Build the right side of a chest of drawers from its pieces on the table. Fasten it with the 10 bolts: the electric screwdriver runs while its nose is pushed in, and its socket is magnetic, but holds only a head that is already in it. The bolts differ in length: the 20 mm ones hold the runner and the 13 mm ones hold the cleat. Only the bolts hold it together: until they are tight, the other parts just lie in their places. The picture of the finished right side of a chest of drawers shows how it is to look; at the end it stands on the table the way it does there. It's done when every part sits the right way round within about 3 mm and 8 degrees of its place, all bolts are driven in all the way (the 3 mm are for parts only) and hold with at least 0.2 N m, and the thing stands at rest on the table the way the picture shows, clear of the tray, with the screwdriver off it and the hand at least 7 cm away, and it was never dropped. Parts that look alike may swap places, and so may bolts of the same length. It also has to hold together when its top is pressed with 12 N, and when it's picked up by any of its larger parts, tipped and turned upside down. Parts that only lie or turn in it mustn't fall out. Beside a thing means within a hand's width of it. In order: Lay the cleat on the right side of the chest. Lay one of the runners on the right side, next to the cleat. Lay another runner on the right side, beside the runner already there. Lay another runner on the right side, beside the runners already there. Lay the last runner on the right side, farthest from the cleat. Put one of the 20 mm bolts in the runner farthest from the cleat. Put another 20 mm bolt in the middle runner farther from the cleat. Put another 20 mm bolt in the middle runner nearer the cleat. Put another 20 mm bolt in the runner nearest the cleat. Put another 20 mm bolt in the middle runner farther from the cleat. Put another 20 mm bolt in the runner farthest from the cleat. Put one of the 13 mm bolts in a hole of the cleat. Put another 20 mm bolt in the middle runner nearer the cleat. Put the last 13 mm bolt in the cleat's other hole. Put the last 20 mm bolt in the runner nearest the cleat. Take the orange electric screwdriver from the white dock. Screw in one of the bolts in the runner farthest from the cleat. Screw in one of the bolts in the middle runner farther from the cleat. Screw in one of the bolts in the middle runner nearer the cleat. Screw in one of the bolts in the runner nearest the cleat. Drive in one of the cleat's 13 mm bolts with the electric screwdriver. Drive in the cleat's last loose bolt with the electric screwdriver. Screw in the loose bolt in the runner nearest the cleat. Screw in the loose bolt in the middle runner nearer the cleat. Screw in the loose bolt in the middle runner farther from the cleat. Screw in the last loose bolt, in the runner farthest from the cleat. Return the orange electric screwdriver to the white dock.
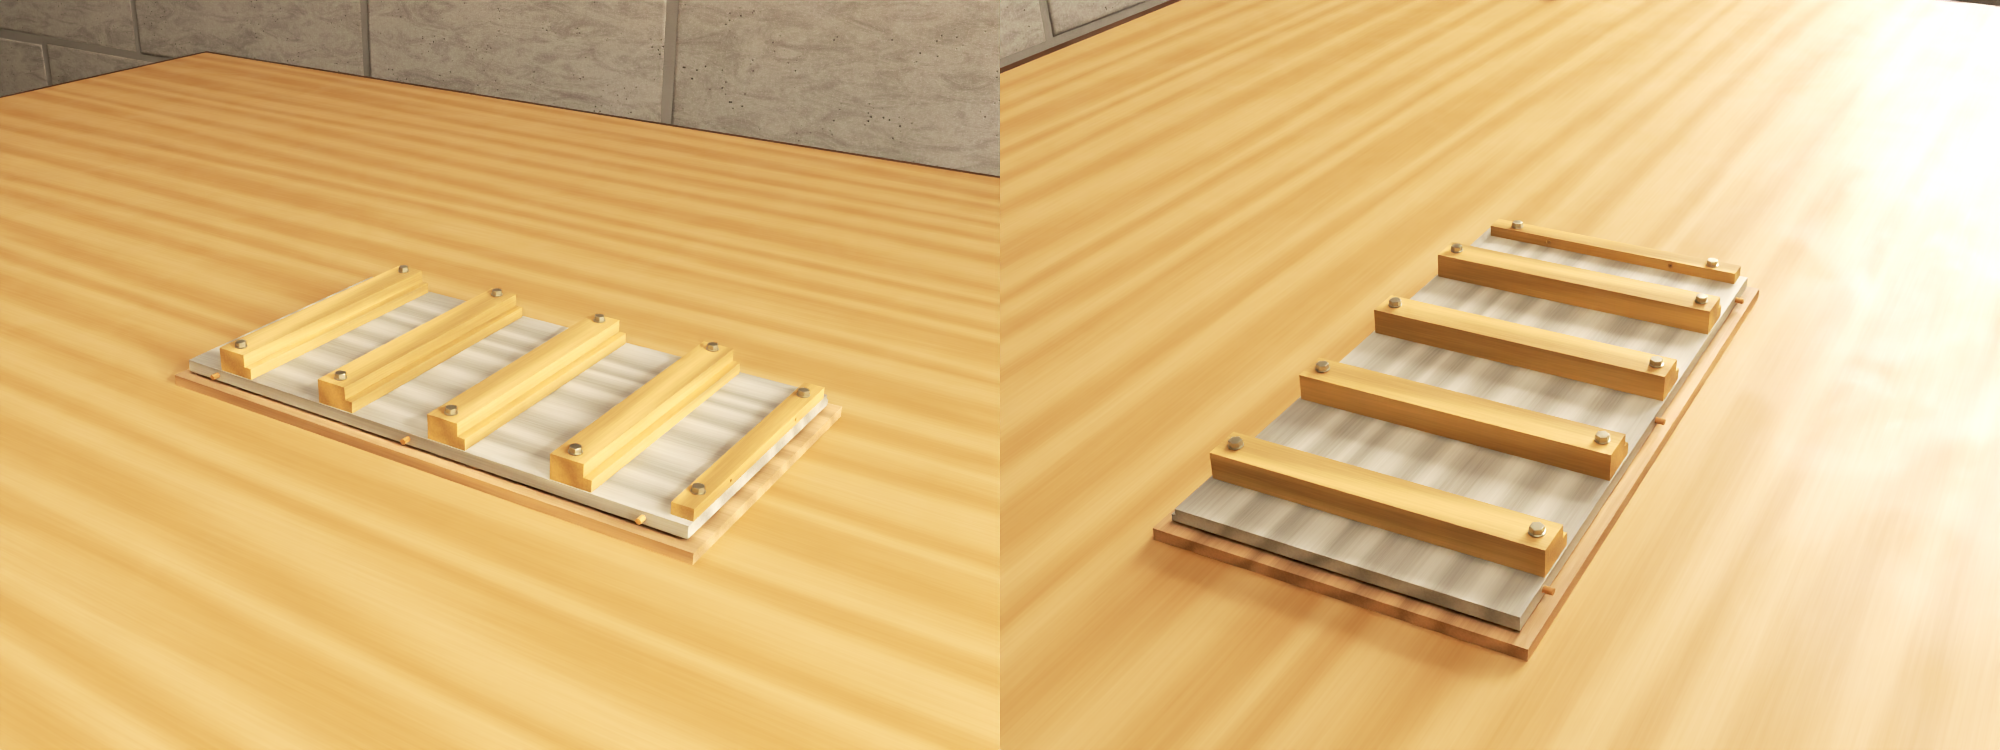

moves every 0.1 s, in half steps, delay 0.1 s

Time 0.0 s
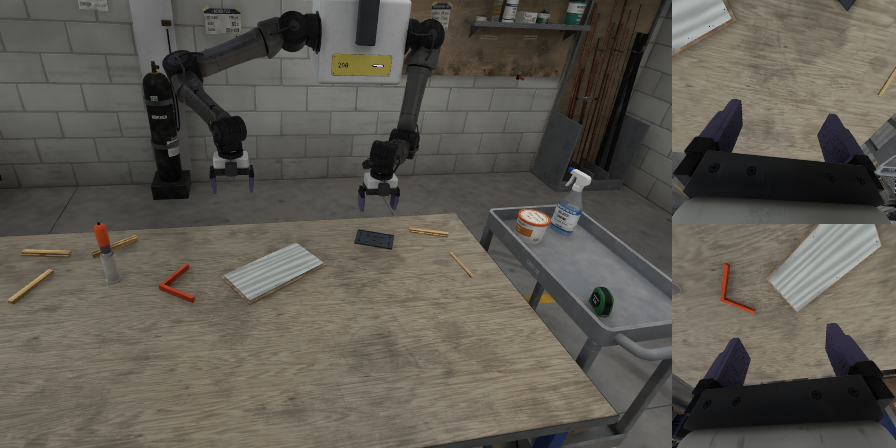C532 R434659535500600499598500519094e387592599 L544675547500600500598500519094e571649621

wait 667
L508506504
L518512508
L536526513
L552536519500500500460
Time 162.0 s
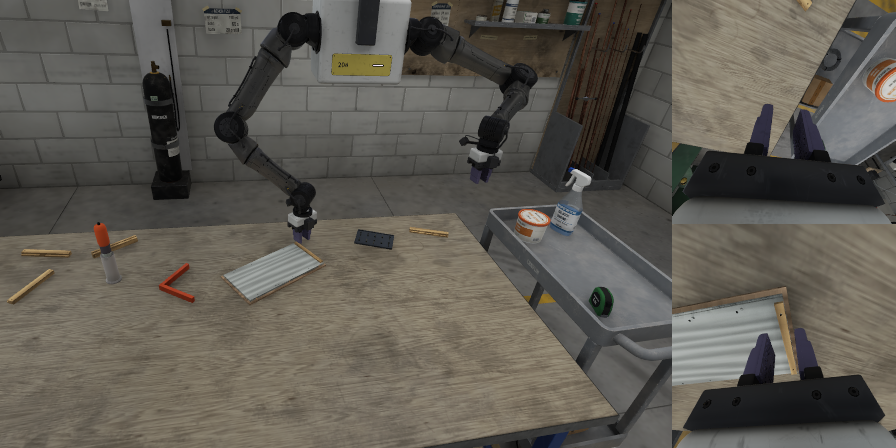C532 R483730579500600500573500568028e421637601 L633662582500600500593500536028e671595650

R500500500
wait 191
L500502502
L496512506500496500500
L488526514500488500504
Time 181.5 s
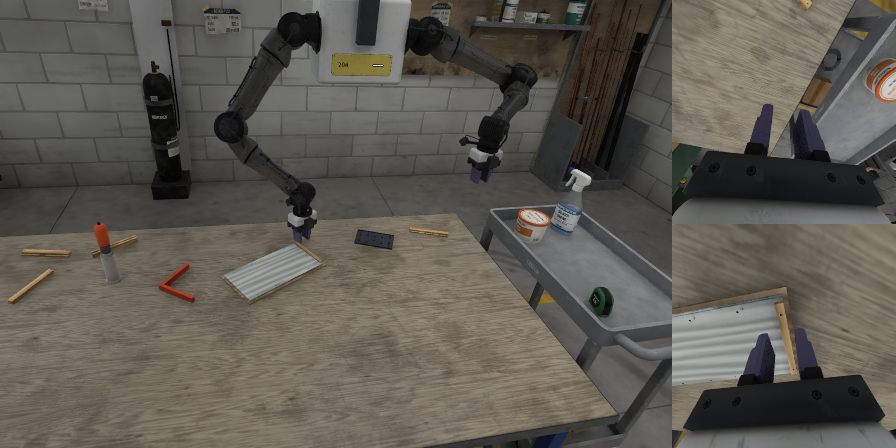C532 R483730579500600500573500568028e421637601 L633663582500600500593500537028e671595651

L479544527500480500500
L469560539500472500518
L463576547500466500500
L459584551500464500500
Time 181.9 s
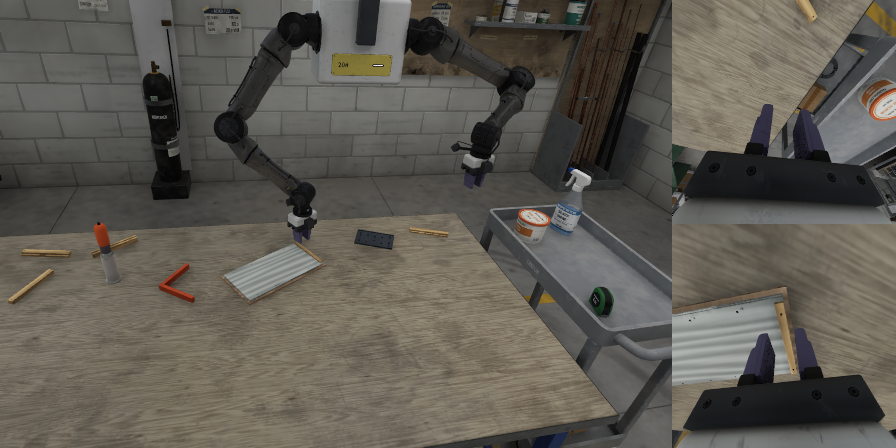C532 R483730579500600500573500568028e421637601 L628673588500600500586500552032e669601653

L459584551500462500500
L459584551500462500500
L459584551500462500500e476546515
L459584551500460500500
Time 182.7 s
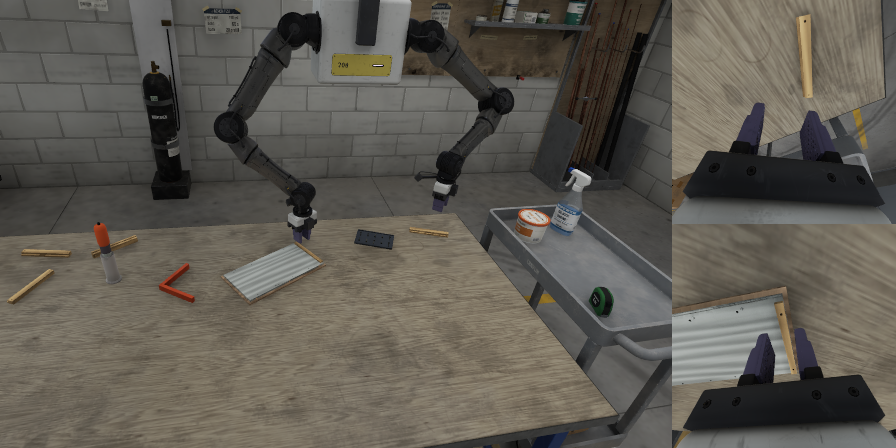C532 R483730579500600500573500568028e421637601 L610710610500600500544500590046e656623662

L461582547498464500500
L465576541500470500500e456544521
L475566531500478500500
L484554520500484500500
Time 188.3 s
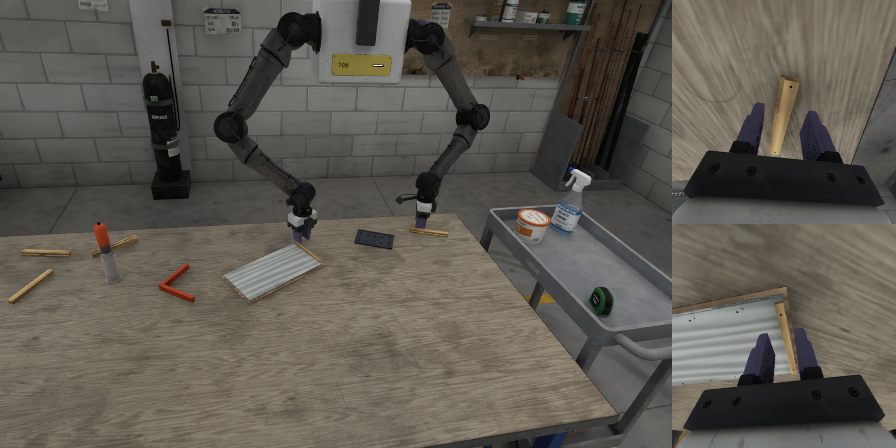C532 R483730579500600500573500568028e421637601 L601734622500600500516500599046e644635667

L516518498
L518522498
L518526498
L516528498
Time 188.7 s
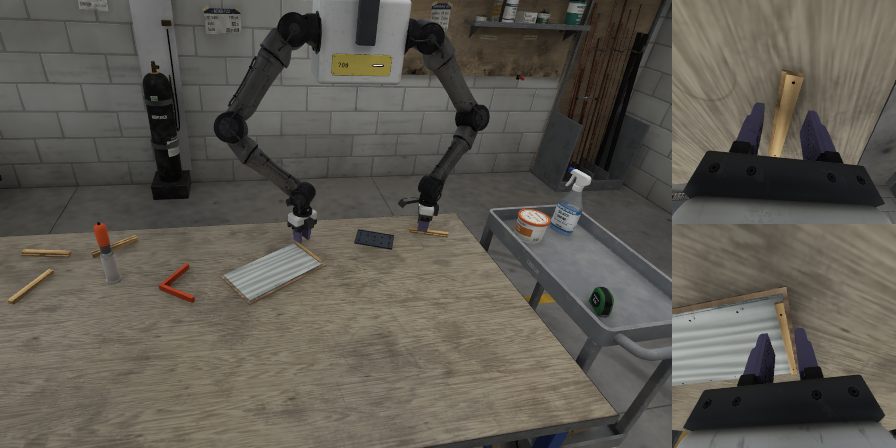C532 R483730579500600500573500568028e421637601 L604738621499600500516500599046e643636666

L508526500
L502520500
L500514500
L502508500500498500500
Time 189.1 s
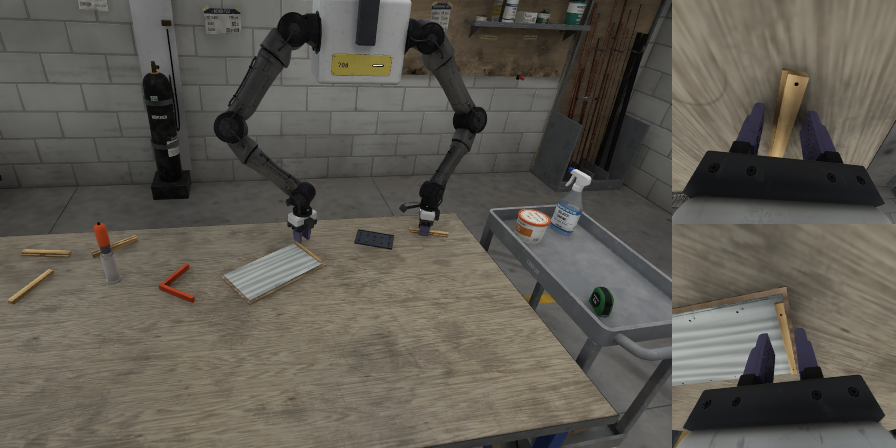C532 R483730579500600500573500568028e421637601 L605743621499600500516500599046e641638665

hold
L500500500
L500500500500500500460
L500500500500500500460
L500500500500500500460
hold
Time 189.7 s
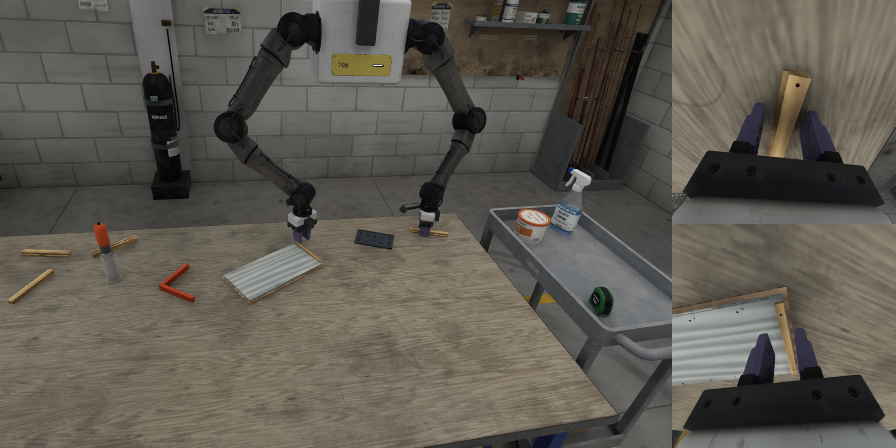C532 R483730579500600500573500568028e421637601 L606743621499600500515500599044e640638665

L500500500500500500461
hold
hold
hold
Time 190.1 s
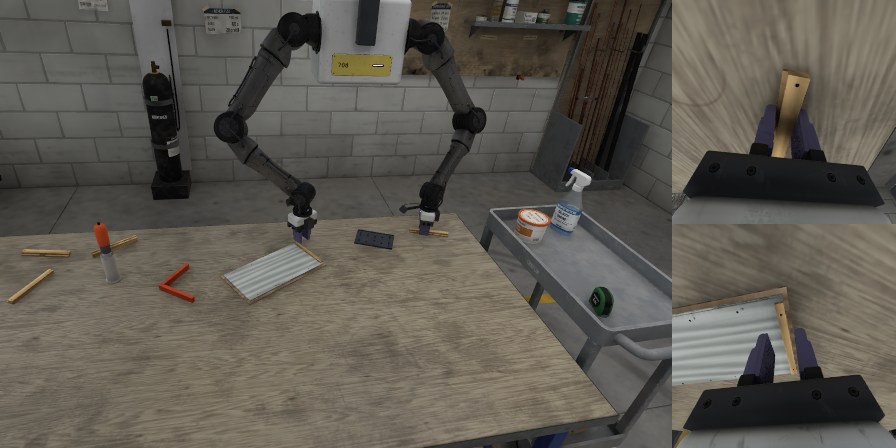C532 R483730579500600500573500568028e421637601 L606743621499600500515500599021e640638665

hold
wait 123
R500492500 L500492500
R500484500 L498482498
R498468494e484484488 L496464498500506500500e522482499
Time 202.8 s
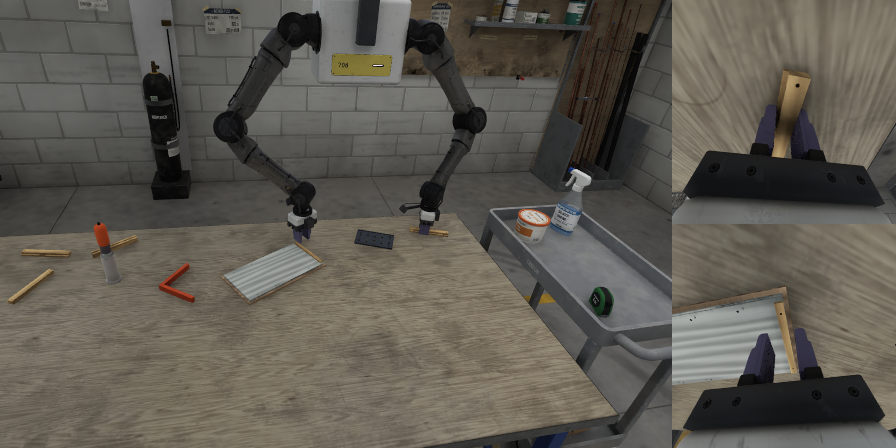C532 R483729579500600500573500568028e420636600 L605742621499600500515500599021e641637666

R494452490 L494448496500512500500
R488434480 L486432486500526500500
R483424474 L475422477500542500500
R479420464 L467416469500558500500
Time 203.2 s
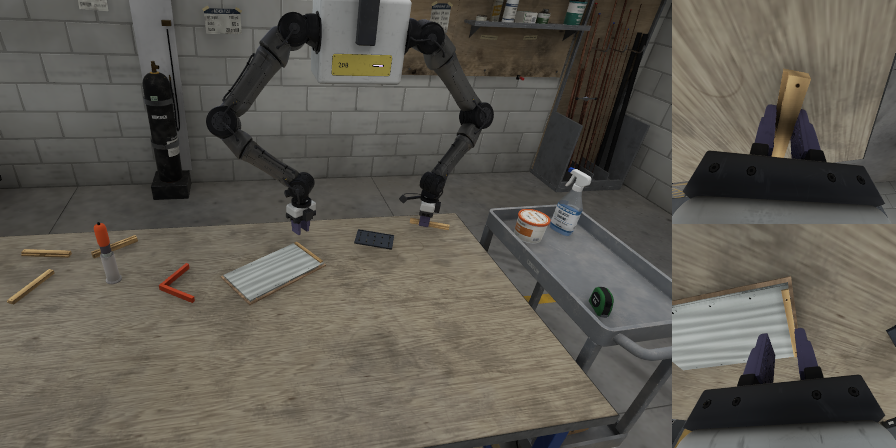C532 R481716575500600500573500568028e413630597 L602728618500600500534500594021e648632664

R477418461 L463414463500570500500e527474453
R475418459 L459414463500578500500
R473418457 L459416463500582500500
R473418457 L459418465502582500500
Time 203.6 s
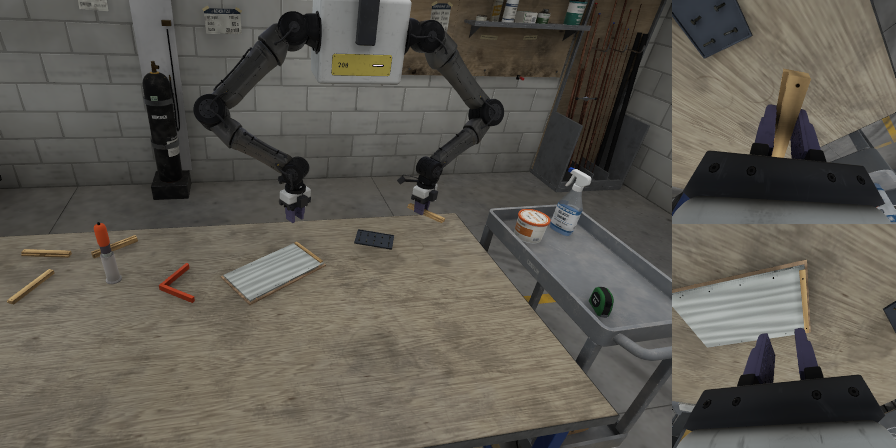C532 R476698567500600500573500568028e406620594 L594710611500600499578501563021e653626654

R475418459 L461418465502580500500
R475416459 L461420465500580500500e507480438
R475416459 L463424467500580500500
R475416459 L465426467500580500500
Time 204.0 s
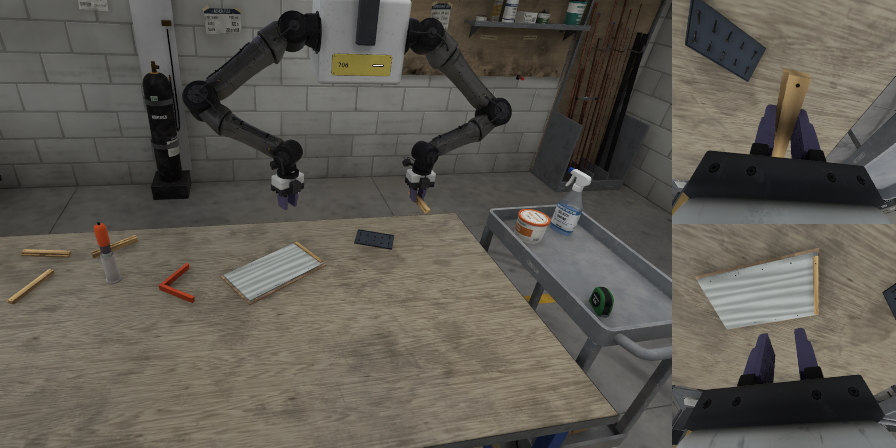C532 R470680558500600500573500568028e400610591 L586693603500600500600500508021e654622642

R477418459 L465426467502580500500
R477418459e480450486 L465424469502580500500
R475418457 L465424469500582500500
R475416457 L465426469500582500500
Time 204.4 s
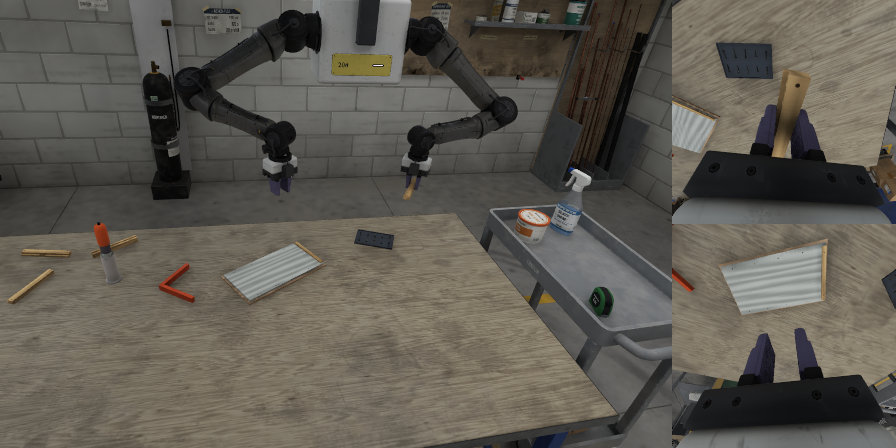C532 R465662549500600500573500568028e396599588 L579676597500600500587500451021e653618628

R477416459 L465428469500582500500e486468424
R477416459 L467428469500582500500
R477416459 L467430469500582500500
R475418459 L469430471502580500500
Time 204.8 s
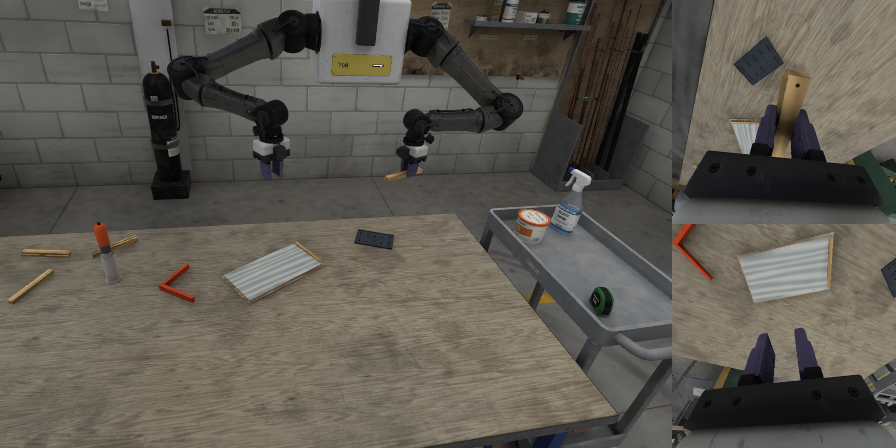C532 R460644540500600500573500568028e393592587 L572661590500600500543500410021e650611613

R473420459498500500500 L467430471500580500500
R477426463 L467428471500582500500
R481438468 L465430471500582500500
R487454476 L469434473500576500500
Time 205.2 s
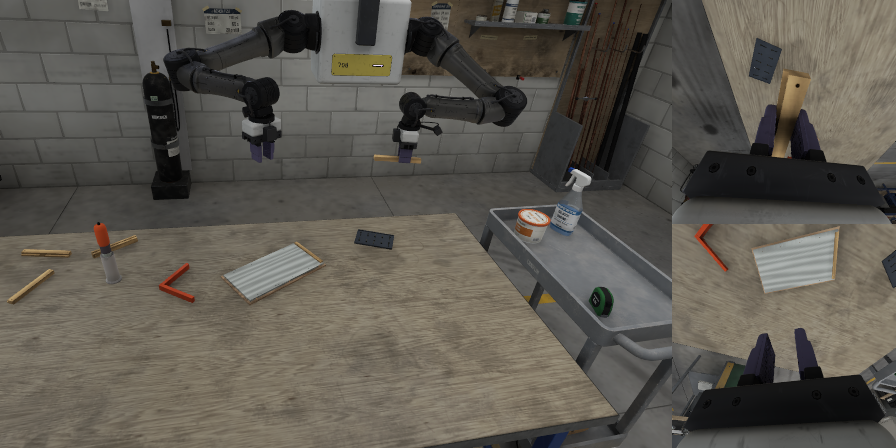C532 R455629532500600499573501568028e393586585 L565646584500600500484500401021e645601599

R492472484 L473444477500566500500
R496486494 L482460484500548500500
R498496498 L488474490500532500500
L496488494500516500500
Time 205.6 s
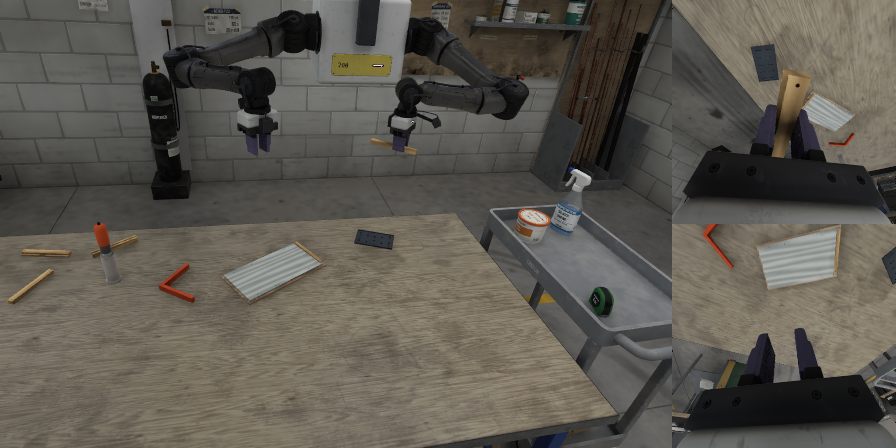C532 R454625530500600499573501568028e393585584 L560636580500600500449500414021e641594592

hold
L500500500
hold
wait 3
B503500491
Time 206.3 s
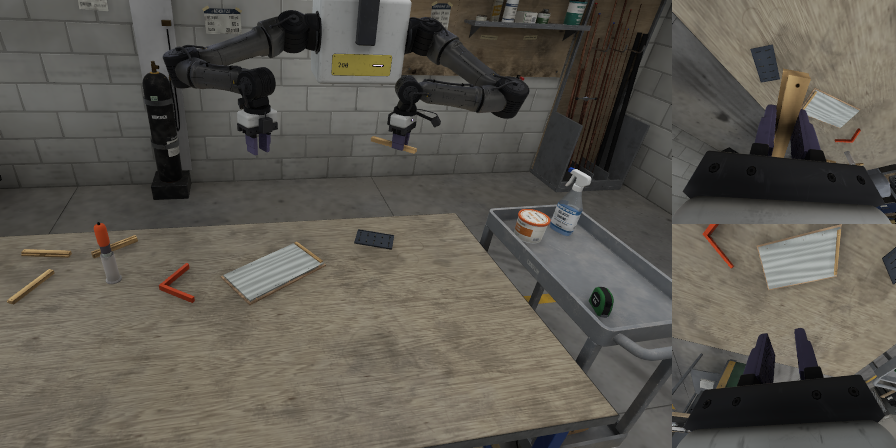C532 R454625530500600499573501568028e393585584 L560636580500600499447499415021e641593591

B509500475
B516500457
B521501444
B523502438
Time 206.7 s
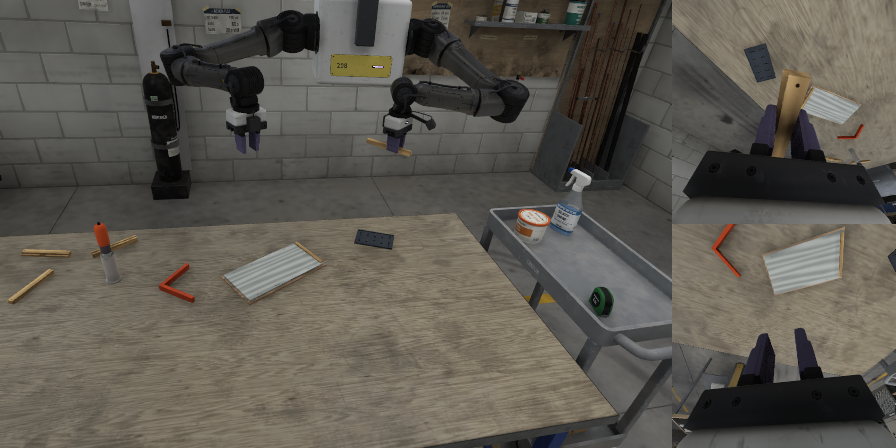C532 R441625533500600499581501559028e387585593 L552636571500600499438499422021e634593573

B521502441
B518503450
B512503466
B505501485
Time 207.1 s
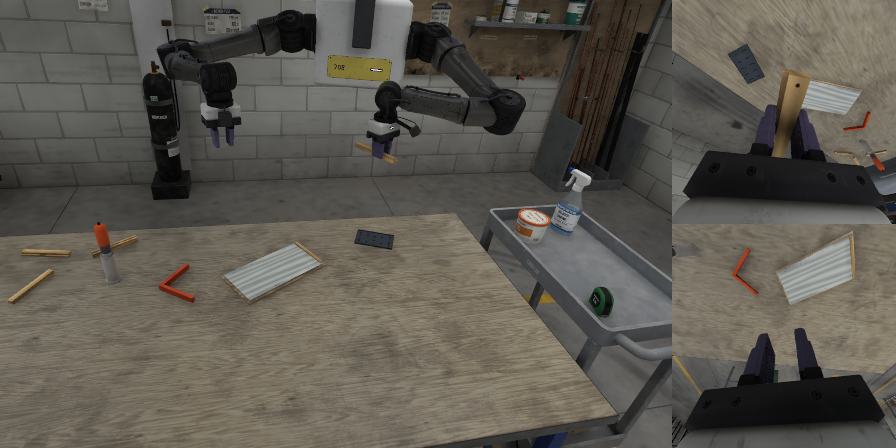C532 R426625539500600499588501547028e381585607 L542636559500600499427500432021e623593550

hold
hold
hold
hold
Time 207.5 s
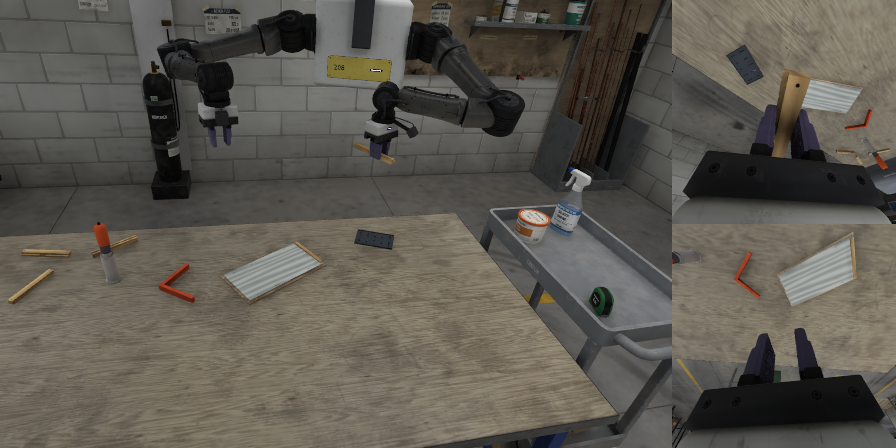C532 R426625539500600499589501546028e381585607 L542636560500600499427499432021e623593550

hold
hold
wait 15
R500502500 L500502500
R500508500 L500508500
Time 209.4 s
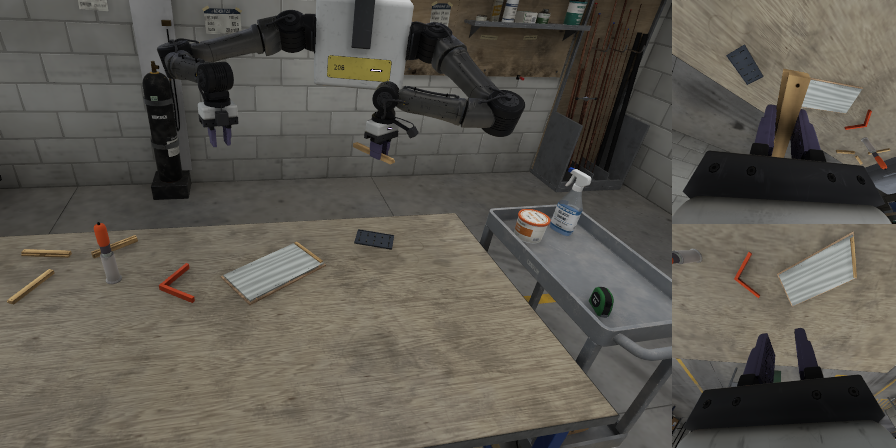C532 R426625539500600499589501546028e381585607 L541636560500600499427499432021e623594550

R500516500e500516500 L500516500e500516500
R500524500e500528500 L500524500
R500530500e500534500 L500530500e499532498
R500534500e500536500 L500534500e500536500
